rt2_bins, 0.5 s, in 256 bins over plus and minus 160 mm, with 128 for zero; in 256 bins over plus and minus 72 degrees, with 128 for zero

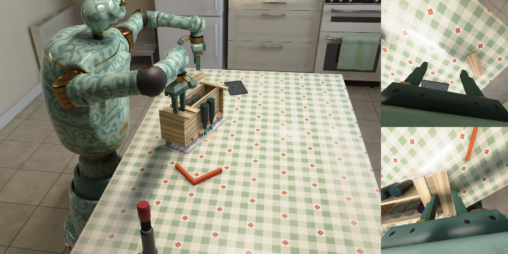R 398 -4 959, 0 0 -100, -39 -92 0, 36. L 367 530 911, 0 -1 -100, -31 95 -1, 80. Base. Camera 739 -1306 1723, -19 82 -54, 98 20 -4

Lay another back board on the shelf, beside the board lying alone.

0 131 97 152 128 128 128 171 113 200 84 128 128 175 70 128 128 128
